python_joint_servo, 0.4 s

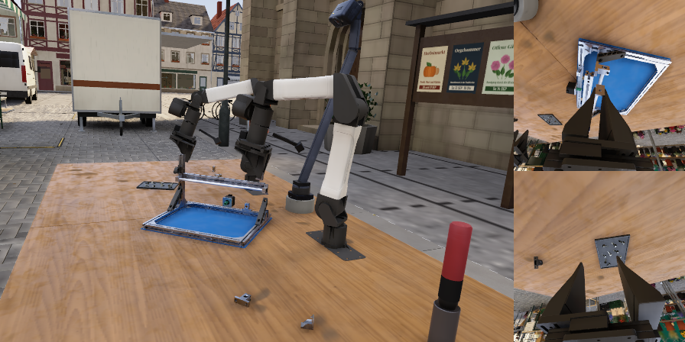R joints -23 -10 115 56 89 -3, 306 -403 116, 32 -11 -94, 33 94 0, 56. L joints 56 -7 102 72 93 14, 198 92 156, 16 -15 -97, 66 75 0, 13. Camera 655 1112 408, -39 -90 -21, -92 39 5
right.servo_j([-0.402, -0.179, 2.006, 0.969, 1.545, -0.060])
right.gripper.move(0.056)
left.servo_j([0.977, -0.120, 1.784, 1.260, 1.624, 0.250])
left.gripper.move(0.013)

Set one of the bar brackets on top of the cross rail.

left.servo_j([1.060, -0.099, 1.789, 1.247, 1.637, 0.333])
left.gripper.move(0.003)
